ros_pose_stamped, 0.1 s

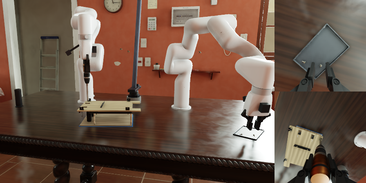R 353 -183 272, 1 0 -100, -84 -54 -1, 34. L 463 658 55, -16 -5 -99, -28 96 0, 26. Camera 1505 368 386, -96 -22 -19, -22 97 1
right_pose: {position: {x: 0.3526, y: -0.1827, z: 0.2716}, orientation: {x: -0.878, y: 0.478, z: -0.005, w: 0.004}}
right_gripper: {position: 0.0340}
left_pose: {position: {x: 0.4628, y: 0.6578, z: 0.0555}, orientation: {x: 0.140, y: -0.986, z: 0.012, w: 0.085}}
left_gripper: {position: 0.0260}

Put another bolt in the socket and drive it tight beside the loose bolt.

right_pose: {position: {x: 0.3525, y: -0.1825, z: 0.2679}, orientation: {x: -0.878, y: 0.478, z: -0.005, w: 0.003}}
right_gripper: {position: 0.0238}
